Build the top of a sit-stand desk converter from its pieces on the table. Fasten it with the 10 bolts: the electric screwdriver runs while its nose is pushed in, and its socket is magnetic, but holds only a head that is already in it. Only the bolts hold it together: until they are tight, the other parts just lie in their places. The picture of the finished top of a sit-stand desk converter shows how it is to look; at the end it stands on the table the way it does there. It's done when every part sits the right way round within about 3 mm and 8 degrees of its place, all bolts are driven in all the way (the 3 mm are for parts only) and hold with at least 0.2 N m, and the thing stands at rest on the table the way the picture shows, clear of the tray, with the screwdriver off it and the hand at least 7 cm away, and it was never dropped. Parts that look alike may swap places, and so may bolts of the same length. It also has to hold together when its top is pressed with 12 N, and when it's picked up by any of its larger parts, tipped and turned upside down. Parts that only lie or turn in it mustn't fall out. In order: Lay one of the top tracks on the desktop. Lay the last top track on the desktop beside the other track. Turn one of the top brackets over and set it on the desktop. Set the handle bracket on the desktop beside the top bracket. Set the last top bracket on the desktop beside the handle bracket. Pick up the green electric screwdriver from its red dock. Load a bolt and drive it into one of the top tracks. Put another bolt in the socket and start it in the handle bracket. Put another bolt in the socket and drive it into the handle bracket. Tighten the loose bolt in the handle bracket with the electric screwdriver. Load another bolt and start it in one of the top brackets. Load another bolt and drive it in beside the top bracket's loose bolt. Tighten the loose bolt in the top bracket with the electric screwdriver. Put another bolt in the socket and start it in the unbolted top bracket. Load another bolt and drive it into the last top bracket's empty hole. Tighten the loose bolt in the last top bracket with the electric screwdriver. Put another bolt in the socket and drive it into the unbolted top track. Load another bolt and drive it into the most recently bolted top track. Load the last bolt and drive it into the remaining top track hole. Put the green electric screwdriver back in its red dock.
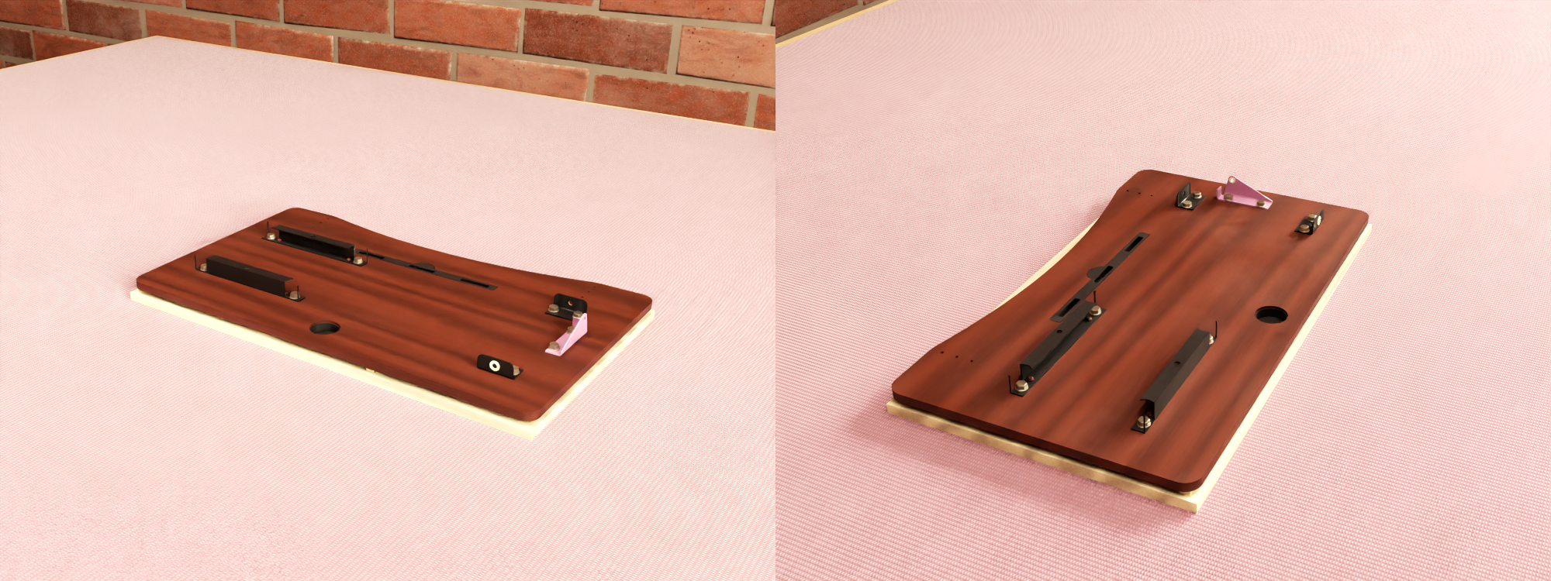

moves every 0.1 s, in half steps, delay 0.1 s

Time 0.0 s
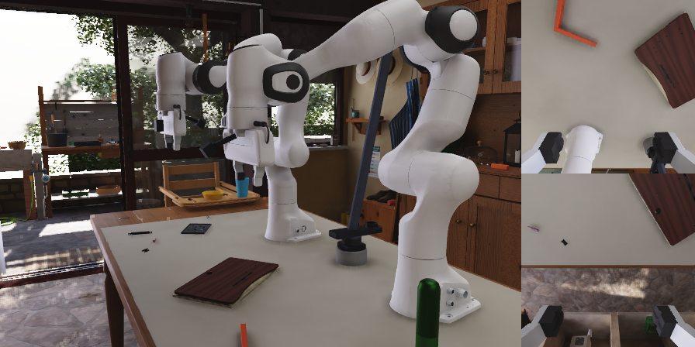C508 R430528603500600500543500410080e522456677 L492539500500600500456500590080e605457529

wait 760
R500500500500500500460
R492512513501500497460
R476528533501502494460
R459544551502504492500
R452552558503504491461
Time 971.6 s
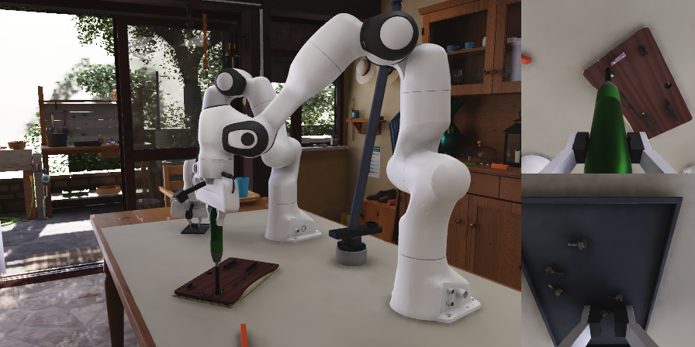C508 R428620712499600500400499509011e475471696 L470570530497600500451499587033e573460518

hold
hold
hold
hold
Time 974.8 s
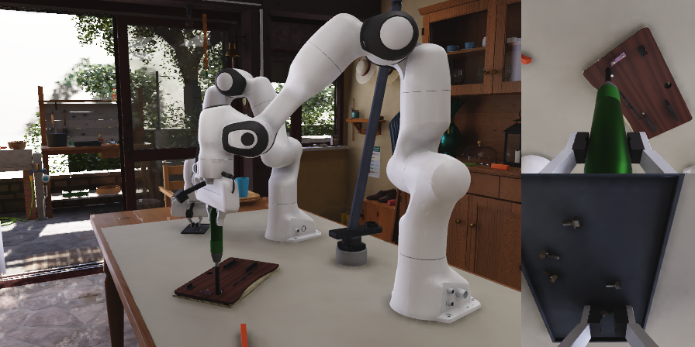C508 R428620715499600500400499509011e475471697 L470570530497600500451499587033e573460518

hold
hold
hold
hold
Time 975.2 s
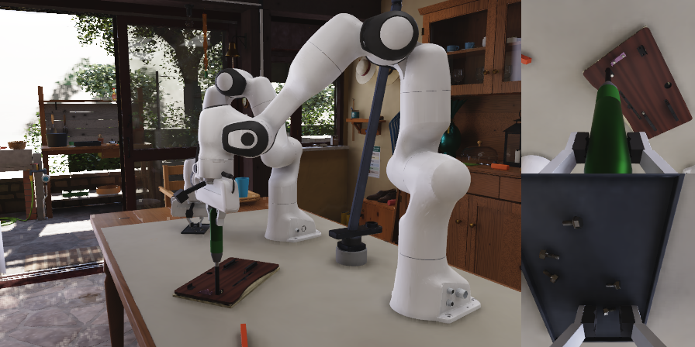C508 R428620715499600500400499509020e475471697 L470570530497600500451499587033e573460518

hold
hold
hold
hold
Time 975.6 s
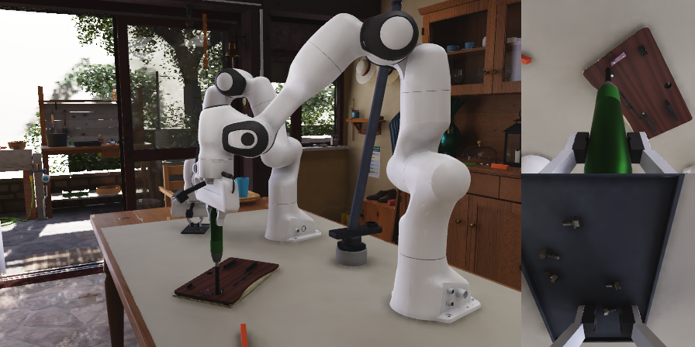C508 R428620715499600500400499509020e475471697 L470570530497600500451499587033e573460518

hold
hold
hold
hold
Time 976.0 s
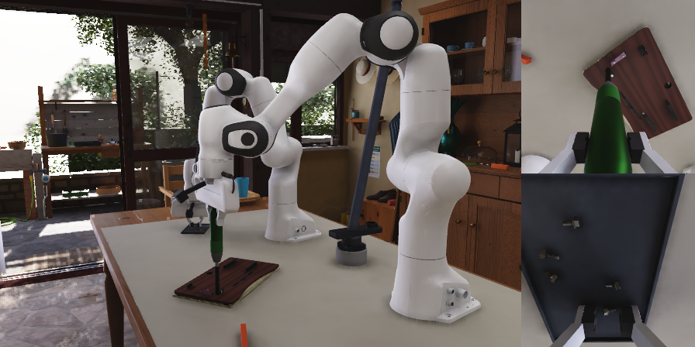C508 R428620715499600500400499509020e475471697 L470570530497600500451499587033e573460518

R500498500500500500497
R500488500500496500500
R500478500500490500500
R500482500500480500497
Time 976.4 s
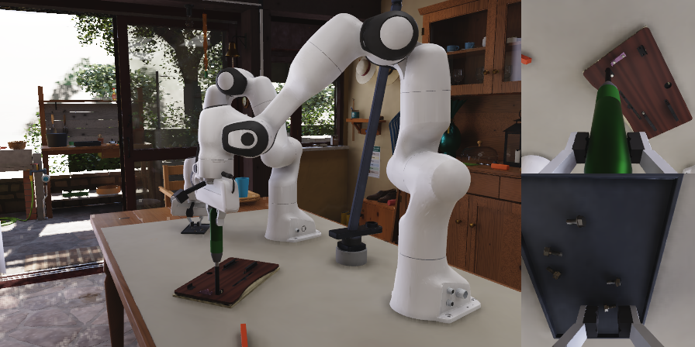C508 R428617715499600500400499506017e477470697 L470570530497600500451499587033e573460518

R499494498500470500500
R501500497499464498497
R501500497500464500500
R500500500500464500500
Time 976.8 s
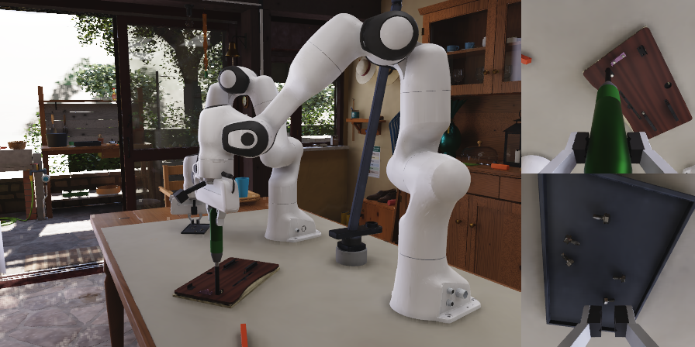C508 R428617715500600500401500484011e478469697 L470570530497600500451499587033e573460518

R501500497500462500500e505500516
R500500500500462500500
R501500497500464500500
R501500497498464501500
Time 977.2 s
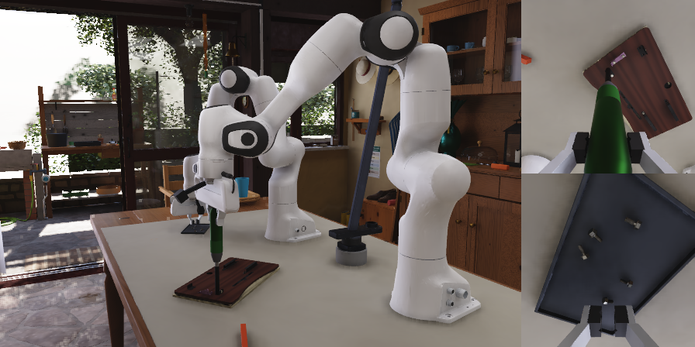C508 R428617714500600500410500457011e479469699 L470570530497600500451499587033e573460518

R502500499498464501500
R499500498500464500500
R499500498500464500500
R499500498500462500500
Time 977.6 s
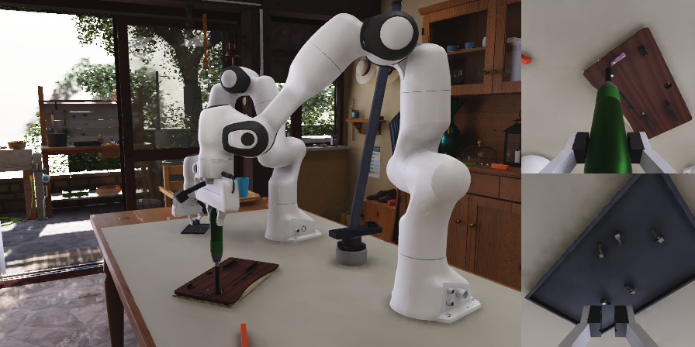C508 R428617714500600500428500431011e480469702 L470570530497600500451499587033e573460518

R502500499500462500500
R501500497500464500500
R499500498500464500500
R499500498500464500500
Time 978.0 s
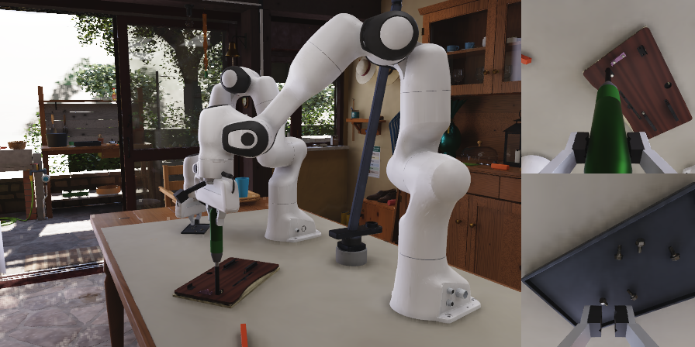C508 R428617714500600500450500413011e481470703 L470570530497600500451499587033e573460518

R502500499500464500500
R502500499500464500500
R501500497500462500500
R499500498500464500500
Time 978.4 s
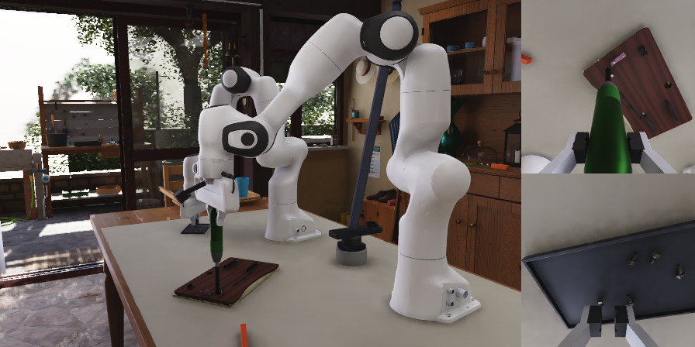C508 R428617713500600500473500404011e482470704 L470570530497600500451499587033e573460518

R501500497500464500500
R501500497500464500500
R502500499498464501500
R500500500497464499500
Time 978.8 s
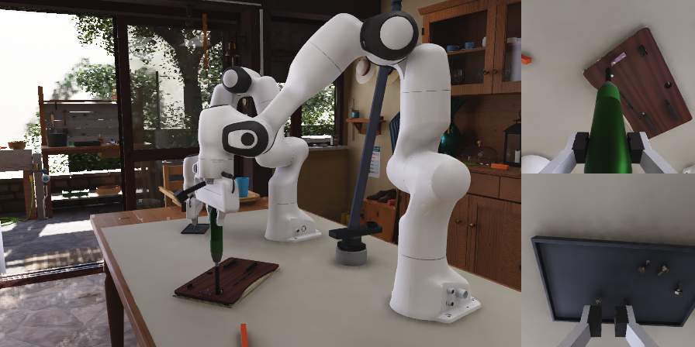C508 R428617713499600500505500400011e482470706 L470570530497600500451499587033e573460518

R500500500500462500500
R499500498500462500500
R501500497500464500500
R501500497500464500500e506502513
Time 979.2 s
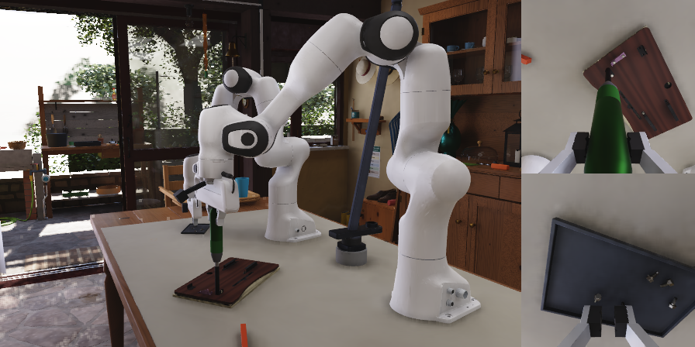C508 R428617713500600500533500406011e483470708 L470570530497600500451499587033e573460518

R501500497500464500500
R500500500500464500500
R500500500500464500500
R501500497500464500500
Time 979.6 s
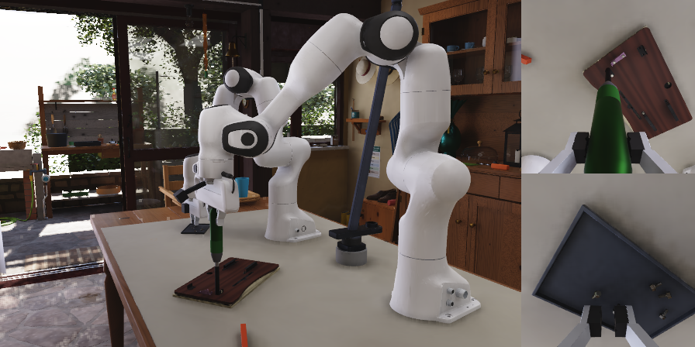C508 R428617713500600500558501418011e484471710 L470570530497600500451499587033e573460518

R501500497500462500500
R501500497500462500500
R499500498500464500500
R499500498500464500500
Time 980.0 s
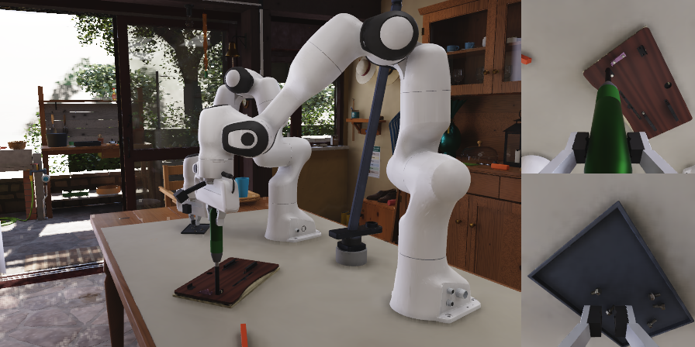C508 R428617712500600501579501438011e485471711 L470570530497600500451499587033e573460518

R499500498498464501500
R501500497498464501500
R502500499500464500500
R501500497500462500500
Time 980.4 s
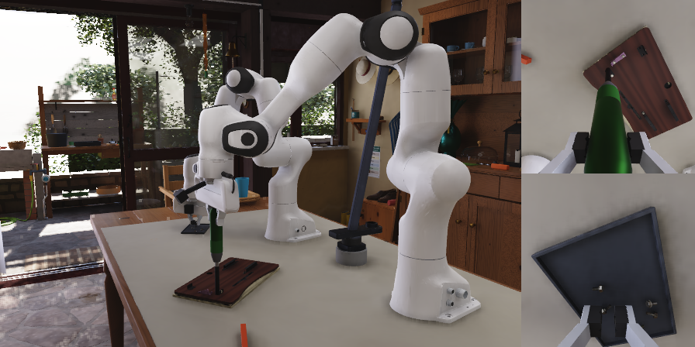C508 R428617712499600500593501462011e486471713 L470570530497600500451499587033e573460518

R499500498500464500500
R500500500500464500500e507504514
R501500497500464500500
R502500499500464500500
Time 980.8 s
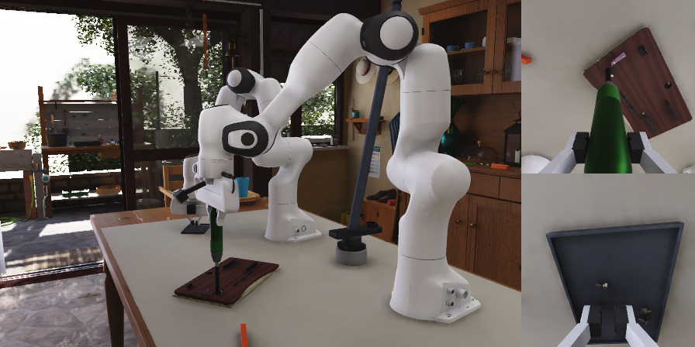C508 R428617712499600500599501490011e487472715 L470570530497600500451499587033e573460518

R501500497500462500500
R500500500500464500500
R501500497500464500500
R501500497500464500500
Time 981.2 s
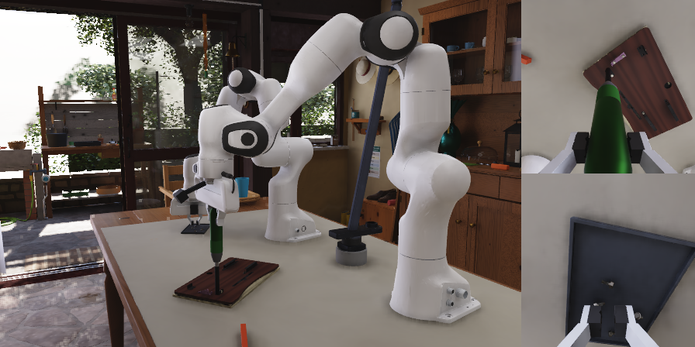C508 R428617711499600500599501514011e488472716 L470570530497600500451499587033e573460518

R501500497500464500500
R500500500500464500500
R499500498500462500500
R501500497499462498500
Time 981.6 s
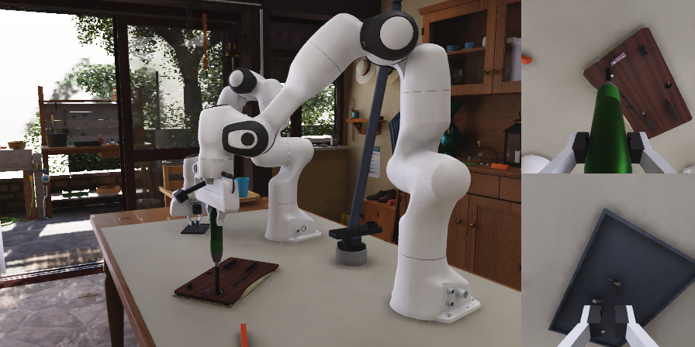C508 R427617711499600500589501545011e489473718 L470570530497600500451499587033e573460518

R501500497499464498500
R499500498500464500500e509504513
R499500498500464500500
R500500500500464500500
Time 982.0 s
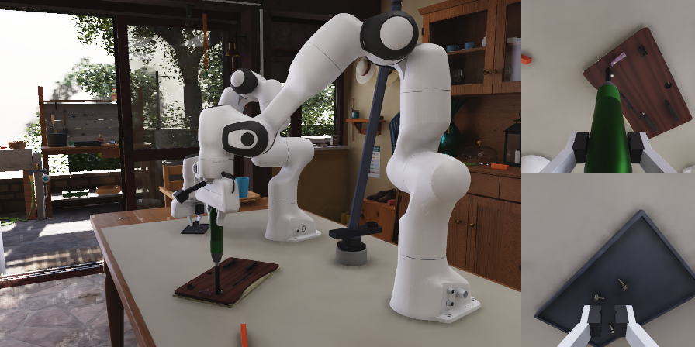C508 R427617710499600500573501568011e490474720 L470570530497600500451499587033e573460518

R502500499500464500500
R501500497500464500500
R501500497500464500500
R500500500498462501500
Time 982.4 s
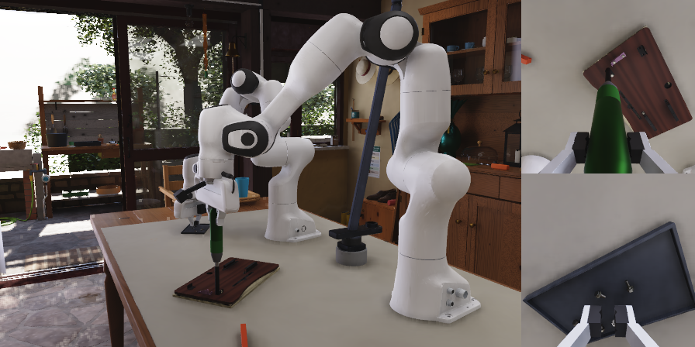C508 R427617709499600500551501586011e491474722 L470570530497600500451499587033e573460518

R500500500498462501500
R499500498500464500500
R499500498500464500500
R501500497500464500500
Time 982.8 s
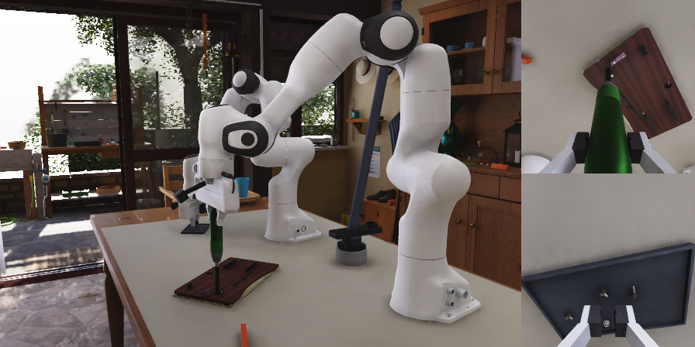C508 R427617709499600499525501597011e492475723 L470570530497600500451499587033e573460518

R502500499500464500500
R502500499500464500500
R500500500500464500500e508506512
R499500498500468500500
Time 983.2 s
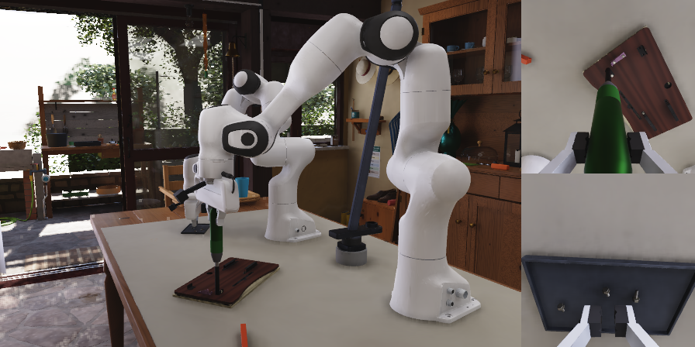C508 R427617708499600499497501600011e493475725 L470570530497600500451499587033e573460518

R499500498500476500500
R502500499500488500500
hold
hold
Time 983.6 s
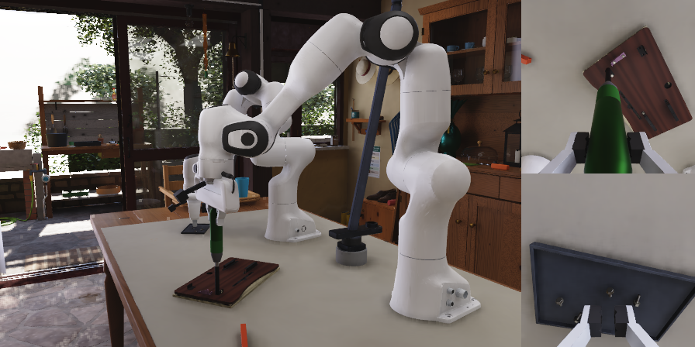C508 R428617708499600499485501599011e494476726 L470570530497600500451499587033e573460518

hold
hold
hold
hold
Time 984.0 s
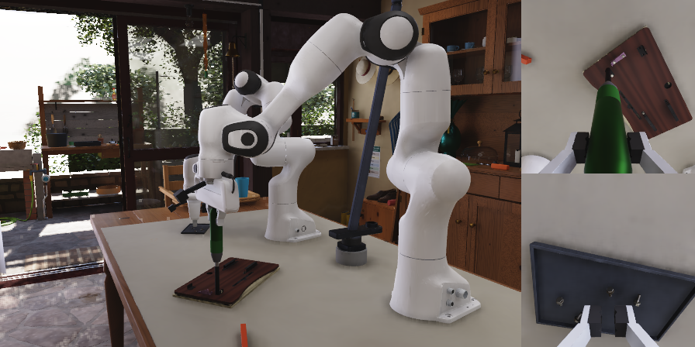C508 R428617708499600499486501599011e494476726 L470570530497600500451499587033e573460518

hold
hold
hold
hold
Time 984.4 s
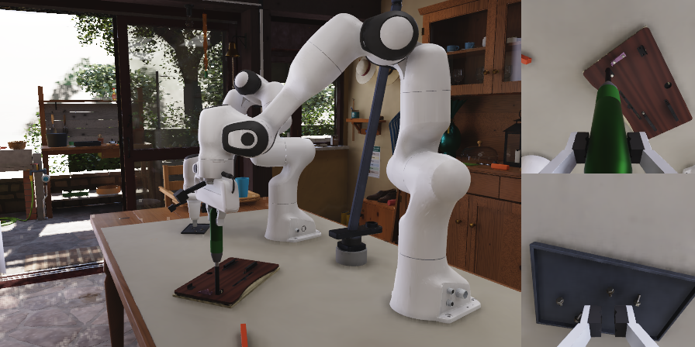C508 R428617708499600499486501599011e494476726 L470570530497600500451499587033e573460518

hold
hold
hold
R498506501
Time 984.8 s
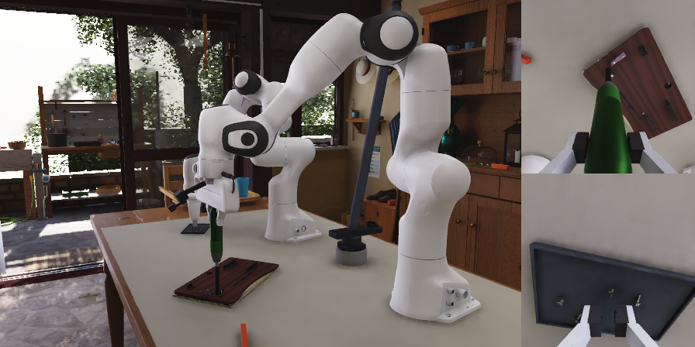C508 R428617708499600499486501599011e494476726 L470570530497600500451499587033e573460518

R499514503
R501512502
R501506502
R498504501
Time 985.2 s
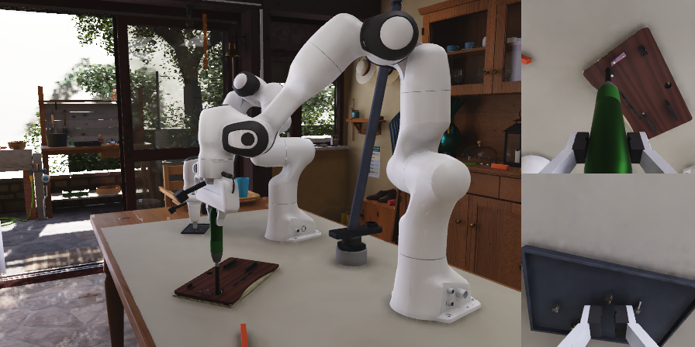C508 R427619708499600499486501599011e492477727 L470570530497600500451499587033e573460518

R500506500
R500506500
R500504500
hold
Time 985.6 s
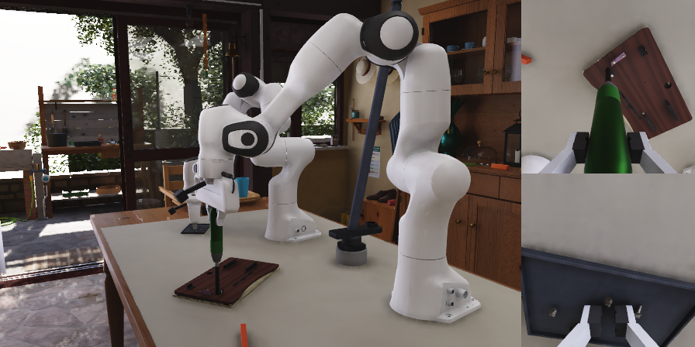C508 R427620709499600499486501599011e492478728 L470570530497600500451499587033e573460518

hold
hold
hold
hold
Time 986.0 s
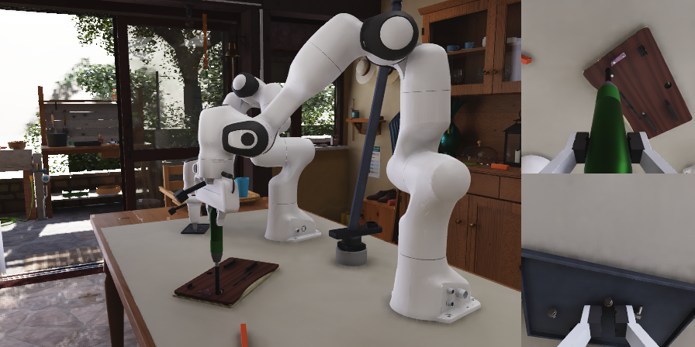C508 R427620708499600499486501599011e492478728 L470570530497600500451499587033e573460518

hold
hold
hold
hold
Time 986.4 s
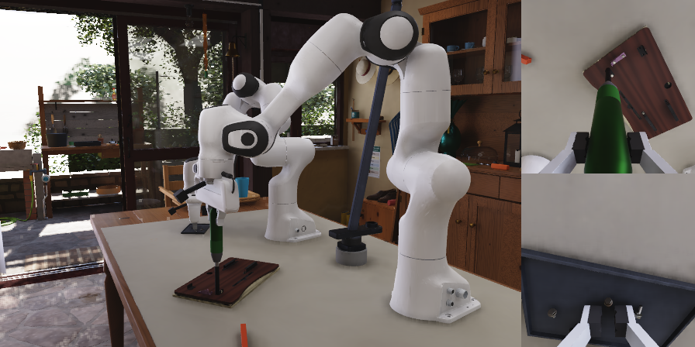C508 R427620708499600499486501599011e492478728 L470570530497600500451499587033e573460518

hold
hold
hold
hold
